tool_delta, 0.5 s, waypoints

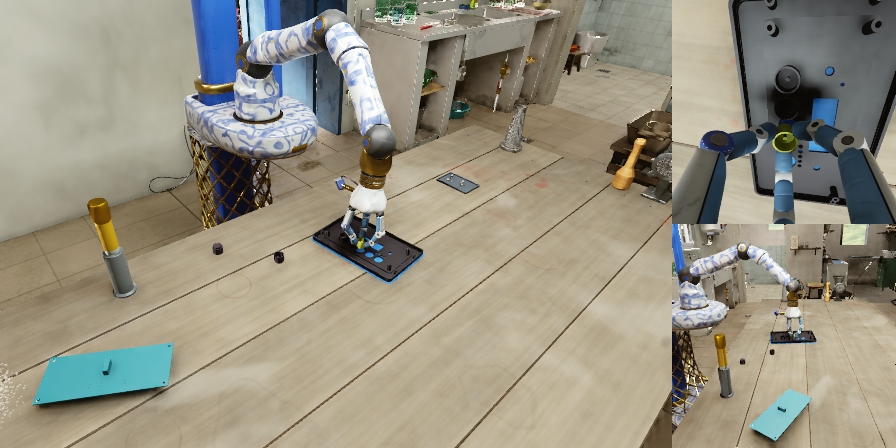R 88 641 866, -9 99 -10, 94 12 31, 19, tips 0 -16 146, 16 9 146, -17 9 146. Base. Camera 679, 2 57 82, 100 -4 0

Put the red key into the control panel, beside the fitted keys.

R501502509500500500485t499508497i490495495m511493494
